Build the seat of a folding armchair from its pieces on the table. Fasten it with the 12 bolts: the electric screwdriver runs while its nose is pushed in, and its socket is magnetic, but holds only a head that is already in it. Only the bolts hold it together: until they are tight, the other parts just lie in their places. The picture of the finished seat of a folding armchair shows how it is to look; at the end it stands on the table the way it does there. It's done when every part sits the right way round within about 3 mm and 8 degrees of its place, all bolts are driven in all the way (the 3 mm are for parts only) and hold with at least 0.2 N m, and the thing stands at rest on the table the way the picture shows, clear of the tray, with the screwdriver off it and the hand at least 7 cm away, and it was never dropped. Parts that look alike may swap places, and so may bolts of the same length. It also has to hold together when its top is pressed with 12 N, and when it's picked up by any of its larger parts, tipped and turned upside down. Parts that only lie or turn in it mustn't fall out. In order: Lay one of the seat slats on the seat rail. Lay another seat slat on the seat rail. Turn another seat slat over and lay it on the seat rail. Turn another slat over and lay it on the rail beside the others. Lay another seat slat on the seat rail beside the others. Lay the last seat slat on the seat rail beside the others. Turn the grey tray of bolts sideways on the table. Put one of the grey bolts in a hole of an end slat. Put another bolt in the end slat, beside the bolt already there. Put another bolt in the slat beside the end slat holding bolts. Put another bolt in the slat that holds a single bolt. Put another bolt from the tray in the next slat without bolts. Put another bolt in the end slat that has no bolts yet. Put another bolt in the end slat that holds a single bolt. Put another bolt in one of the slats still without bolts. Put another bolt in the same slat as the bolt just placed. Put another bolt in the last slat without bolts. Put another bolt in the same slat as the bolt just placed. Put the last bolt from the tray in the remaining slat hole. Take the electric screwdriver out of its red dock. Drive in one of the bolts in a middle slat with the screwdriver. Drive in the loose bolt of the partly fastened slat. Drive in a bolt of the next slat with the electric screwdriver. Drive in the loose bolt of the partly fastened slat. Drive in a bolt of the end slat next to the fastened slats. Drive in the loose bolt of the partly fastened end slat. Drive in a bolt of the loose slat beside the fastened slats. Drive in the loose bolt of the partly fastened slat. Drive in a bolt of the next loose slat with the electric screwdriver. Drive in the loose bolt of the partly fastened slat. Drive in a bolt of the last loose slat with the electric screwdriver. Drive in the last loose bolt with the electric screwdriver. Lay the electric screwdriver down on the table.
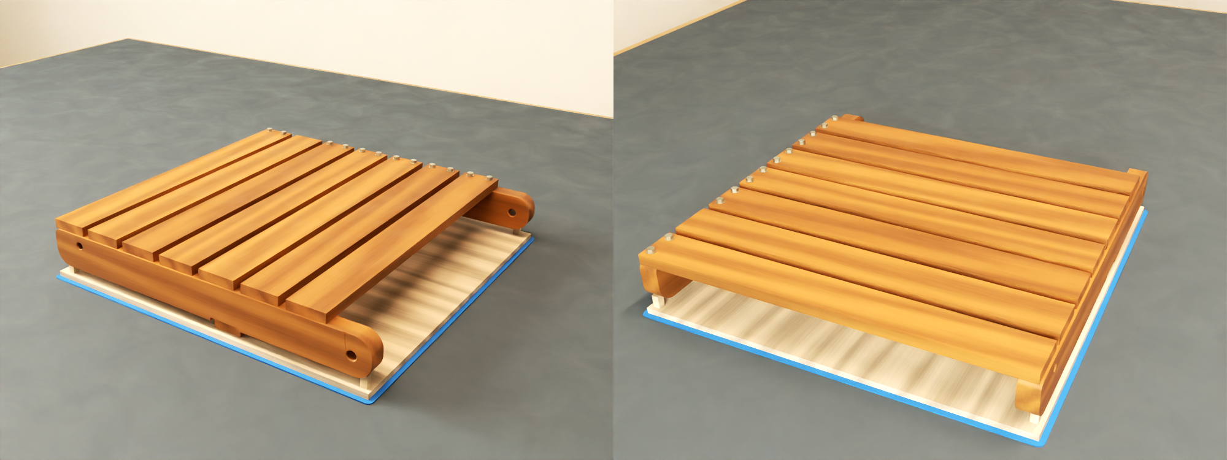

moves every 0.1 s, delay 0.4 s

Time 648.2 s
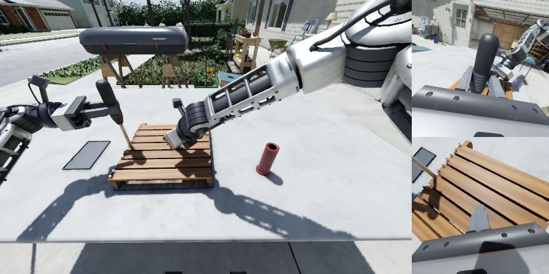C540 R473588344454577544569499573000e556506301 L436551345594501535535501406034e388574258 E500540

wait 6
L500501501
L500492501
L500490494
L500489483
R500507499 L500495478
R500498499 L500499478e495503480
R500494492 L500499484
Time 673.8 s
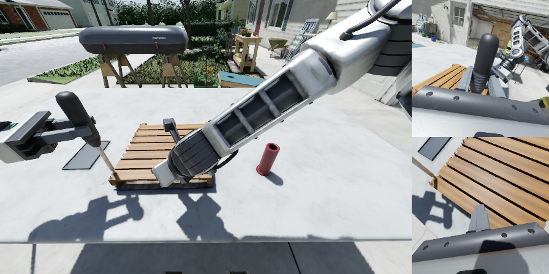C540 R474587313455578543569500573000e557502298 L437547315594503535535499406034e384576230 E500540

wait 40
R500501500 L500500500
R500502500
R500503500 L500501500
L500501500
R500502500 L500502500
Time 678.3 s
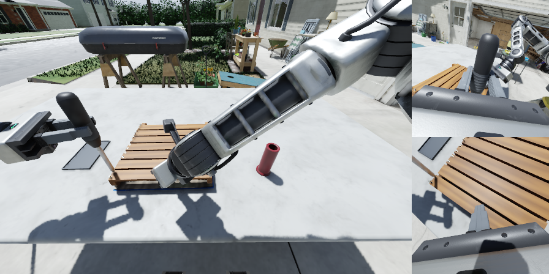C540 R474587313455579543569500573000e557502298 L437548315594503535535499406034e384576230 E500540

hold
R500503500 L501502500
L500501500
R500504500 L500502500
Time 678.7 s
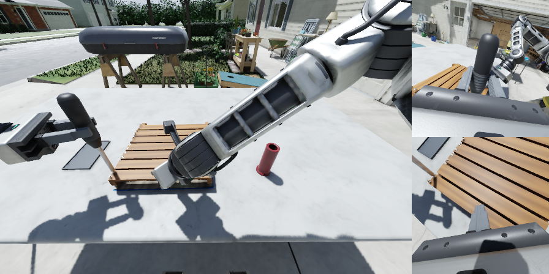C540 R474588313455579543569500573000e557503299 L437548315594503535535500406034e384576230 E500540

R500505500499500499500
L500503500
L500504500
L500504501
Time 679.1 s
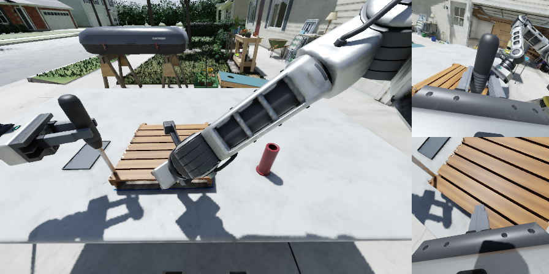C540 R474588313455578543569500573000e557504299 L437549315594502535535500406034e385577230 E500540

L500504501
L500505501
hold
L500505500
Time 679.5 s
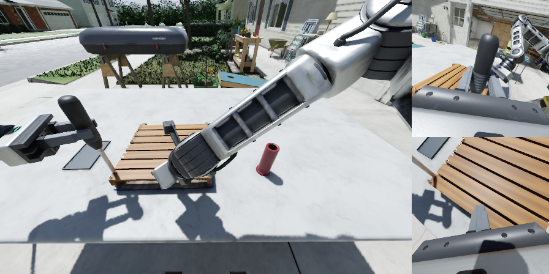C540 R474588313455578543569500573000e557503299 L437549315594502535535500406034e385577230 E500540

L500505500
L500505501
L500505501
hold
